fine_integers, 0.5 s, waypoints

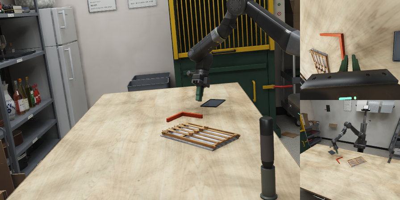R 573 -321 839, 21 40 -89, -51 -73 -45, 11. Base. Camera 612 1558 1312, 11 -97 -24, -99 -9 -11
57341,-32149,83873,-25608,7883,-1146,1128,0,0,0

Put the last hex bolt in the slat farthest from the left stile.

52680,-43585,83678,-29674,2350,-4608,1129,0,25,1
